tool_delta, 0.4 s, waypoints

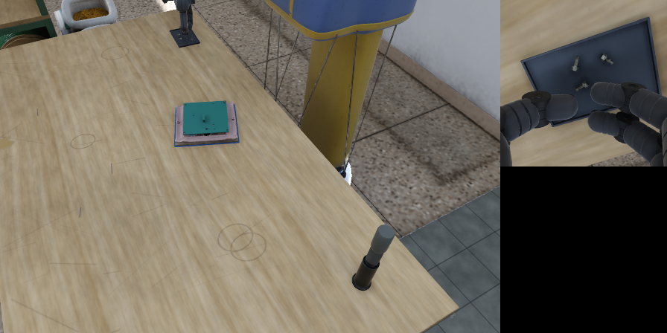R -269 895 1584, 0 100 0, -4 0 100, 10, tips 0 -17 158, 15 16 160, -15 15 160. Base. Camera 1696, 1 75 66, 100 -1 0

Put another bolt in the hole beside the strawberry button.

R510499533500501501499t500500500i500500500m500500500 B500500500
